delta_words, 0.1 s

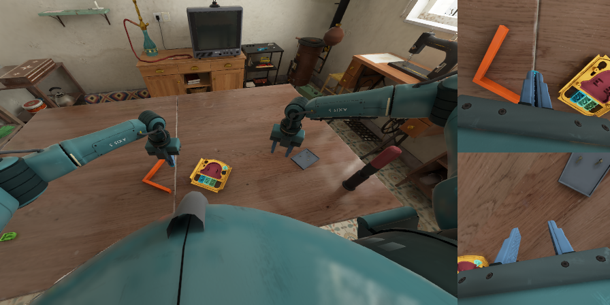R 214 492 405, 0 100 -1, 93 0 -36, 48. L -238 515 370, -1 100 0, 100 1 3, 2. Base. Camera 580, 0 77 63, 100 0 0

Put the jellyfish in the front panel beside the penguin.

R right 0 L right 48 away 14 cw 8 tipright 1 close 2 B500500500
